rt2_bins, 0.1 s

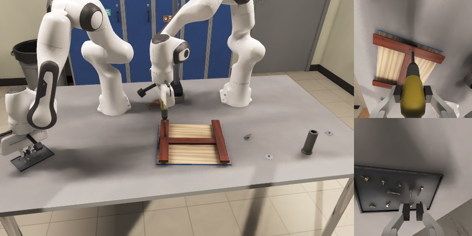R 437 -714 801, 13 -11 -99, 76 -63 16, 10. L 394 -120 978, -1 4 -100, -98 -18 0, 34. Camera 1417 -241 1576, -82 14 -55, 16 99 2

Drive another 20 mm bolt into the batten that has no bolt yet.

0 128 128 125 128 128 128 214 128 128 128 128 128 128 255
